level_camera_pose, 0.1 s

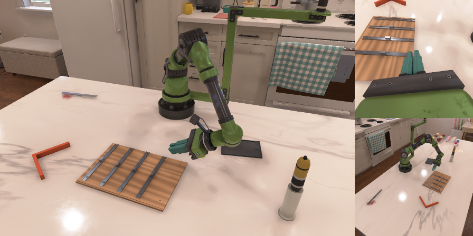R -17 575 697, -82 48 31, 24 -19 95, 6. Camera 632, 0 54 84, 100 1 0
R496644424418548531524481595006

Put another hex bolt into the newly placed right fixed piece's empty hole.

R489645423413536534534496594000
